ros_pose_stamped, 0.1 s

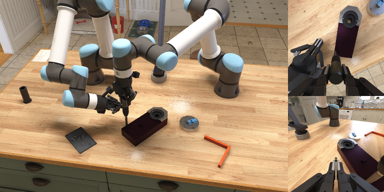R 410 -142 113, -45 78 -44, 87 50 0, 2. L 489 -103 220, -1 0 -100, 50 87 -1, 30. Camera 1408 142 1025, -76 -13 -64, -16 99 -1
right_pose: {position: {x: 0.4105, y: -0.1418, z: 0.1131}, orientation: {x: -0.425, y: -0.735, z: -0.263, w: 0.459}}
right_gripper: {position: 0.0022}
left_pose: {position: {x: 0.4889, y: -0.1029, z: 0.2204}, orientation: {x: -0.258, y: -0.966, z: 0.002, w: 0.004}}
left_gripper: {position: 0.0300}

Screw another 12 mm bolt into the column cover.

right_pose: {position: {x: 0.4105, y: -0.1418, z: 0.1128}, orientation: {x: -0.425, y: -0.735, z: -0.263, w: 0.459}}
right_gripper: {position: 0.0009}
left_pose: {position: {x: 0.4879, y: -0.1030, z: 0.2167}, orientation: {x: -0.259, y: -0.966, z: 0.001, w: 0.003}}
left_gripper: {position: 0.0000}
